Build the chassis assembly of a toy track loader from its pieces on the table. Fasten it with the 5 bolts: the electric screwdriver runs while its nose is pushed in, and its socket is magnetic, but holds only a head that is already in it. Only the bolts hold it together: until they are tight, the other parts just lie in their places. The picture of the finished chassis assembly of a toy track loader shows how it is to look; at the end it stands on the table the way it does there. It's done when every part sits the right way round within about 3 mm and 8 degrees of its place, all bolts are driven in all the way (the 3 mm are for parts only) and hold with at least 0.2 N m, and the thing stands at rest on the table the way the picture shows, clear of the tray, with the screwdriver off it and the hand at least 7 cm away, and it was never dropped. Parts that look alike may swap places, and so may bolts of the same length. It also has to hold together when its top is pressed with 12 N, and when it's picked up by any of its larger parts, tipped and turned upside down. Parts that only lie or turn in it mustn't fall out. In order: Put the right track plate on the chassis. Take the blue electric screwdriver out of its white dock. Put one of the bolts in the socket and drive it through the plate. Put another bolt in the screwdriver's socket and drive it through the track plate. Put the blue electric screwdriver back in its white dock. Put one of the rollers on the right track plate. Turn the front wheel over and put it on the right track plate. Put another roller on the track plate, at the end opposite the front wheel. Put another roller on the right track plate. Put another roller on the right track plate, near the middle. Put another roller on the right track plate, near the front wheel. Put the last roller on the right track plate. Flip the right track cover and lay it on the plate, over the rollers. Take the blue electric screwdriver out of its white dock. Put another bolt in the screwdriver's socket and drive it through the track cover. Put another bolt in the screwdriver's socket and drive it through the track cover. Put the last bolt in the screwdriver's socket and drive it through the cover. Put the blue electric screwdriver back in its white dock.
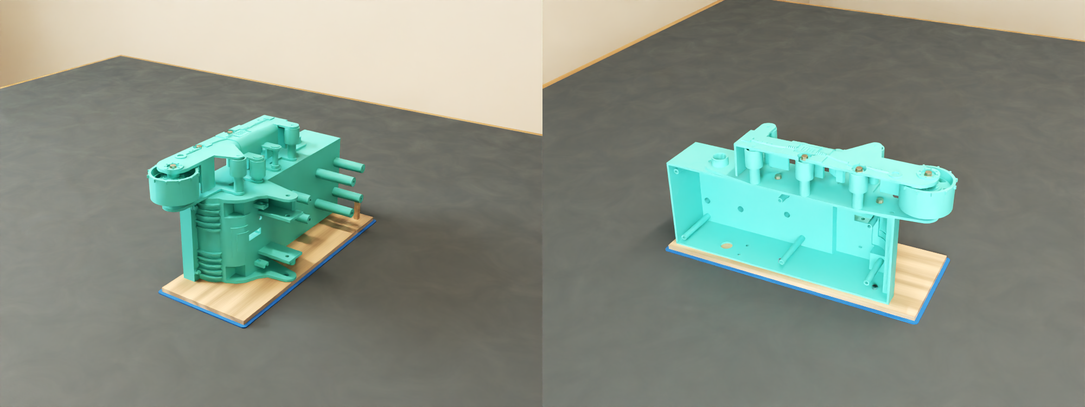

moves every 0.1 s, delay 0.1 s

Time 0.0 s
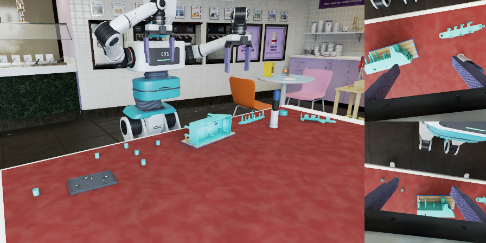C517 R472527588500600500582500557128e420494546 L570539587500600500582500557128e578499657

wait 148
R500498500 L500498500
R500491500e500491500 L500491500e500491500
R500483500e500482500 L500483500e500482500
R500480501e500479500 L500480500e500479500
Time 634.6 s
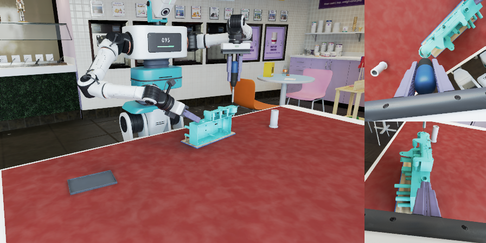C517 R518586529569553549557500418000e403546527 L562549570500600501400500491034e588496638

hold
hold
hold
hold
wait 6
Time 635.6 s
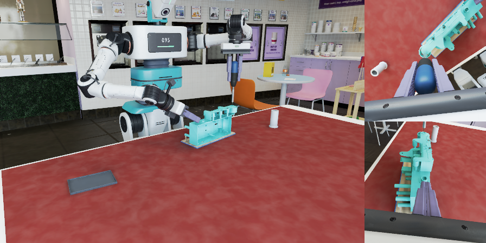C517 R518586529569553549557500418000e403546527 L562549570500600501400500491034e588496638

hold
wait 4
L500501500
L500502500
L500503500
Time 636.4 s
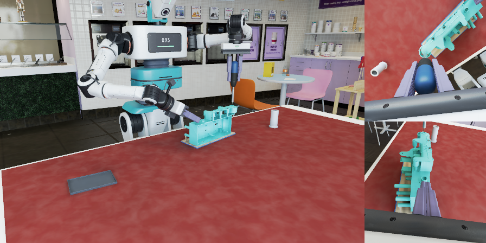C517 R518586529569553549557500418000e403546527 L562549570500600501400500491034e588496638

L500503500
L500502501
L500501500
L500501500
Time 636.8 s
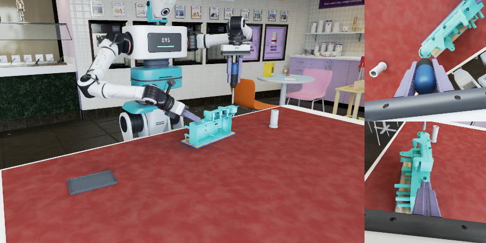C517 R518586529569553549557500418000e403546527 L562551570500600501400500491034e588497638

hold
L501501500
L500501500
L500502500
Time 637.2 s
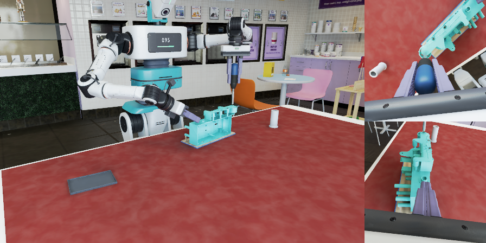C517 R518586529569553549557500418000e403546527 L563551570500600501400500491034e588498638

L500502500
hold
hold
hold
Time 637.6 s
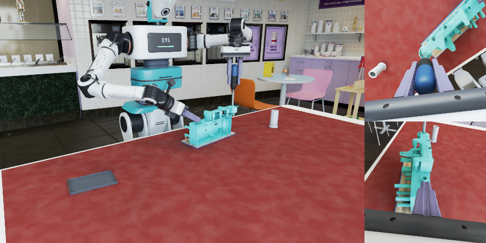C517 R518586529569553549557500418000e403546527 L563552570500600501400500491034e588498638

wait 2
R500502500 L500501500
R500505500 L500504500
R500506500 L500505500
R500506500 L500506500
R500506500 L500506499
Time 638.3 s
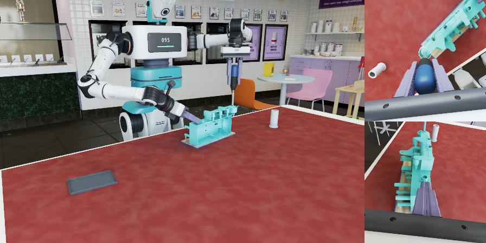C517 R518587529569553549558500418000e403547528 L562553570500600501400500491034e588498638

R500508500 L500507499
R499510500 L500507499
R499511500 L501507500
L501508500
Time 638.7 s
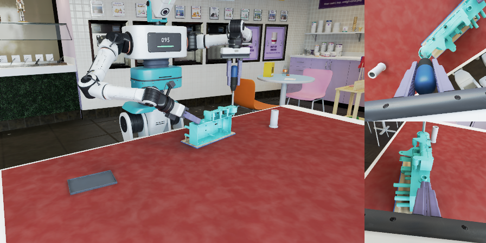C517 R518587529570552549557499418000e403548528 L562554570500600501400500491034e588499638

R498512500 L501509499
hold
hold
R498513500
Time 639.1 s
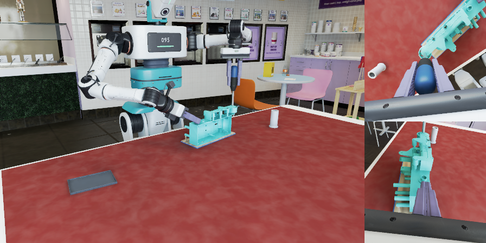C517 R518587529571551549557499418000e403548528 L562554570500600501400500491034e588499638

hold
hold
hold
L501509499
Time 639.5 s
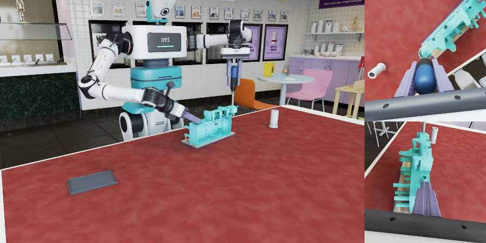C517 R518587529571551549557499418000e403548528 L562554570500600501400500491034e588499638

hold
hold
hold
hold
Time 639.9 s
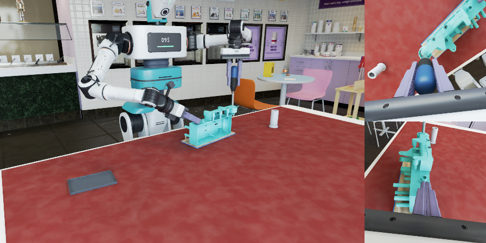C517 R518587529571551549557499418000e403548528 L562554570500600501400500491034e588499638

L500509499
hold
hold
L501509499
